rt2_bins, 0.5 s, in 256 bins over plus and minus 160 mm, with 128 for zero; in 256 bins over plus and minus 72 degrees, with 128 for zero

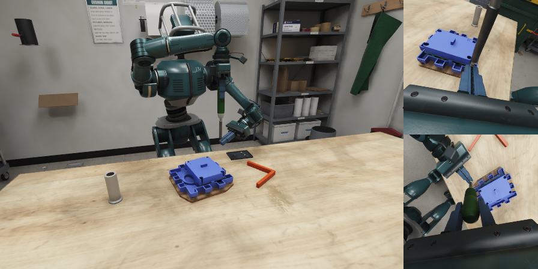R 461 0 324, 0 0 -100, 95 -32 0, 30. L 460 12 113, 8 -90 -42, -100 -9 1, 3. Base. Camera 1174 -435 466, -84 41 -35, 44 90 -2

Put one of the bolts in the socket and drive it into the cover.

0 128 128 128 128 128 128 255 127 127 136 128 129 128 255 128 128 128
